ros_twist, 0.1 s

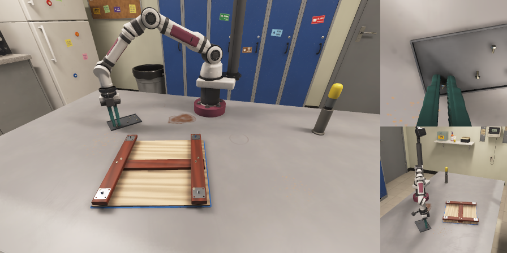R 279 -392 16, 8 5 -100, -58 81 0, 10. Camera 867 158 434, -81 -26 -52, -29 96 -2

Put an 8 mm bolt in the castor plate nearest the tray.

twist: {linear: {x: 0.002, y: 0.007, z: 0.000}, angular: {x: -0.01, y: 0.00, z: -0.28}}
gripper: {position: 0.010}
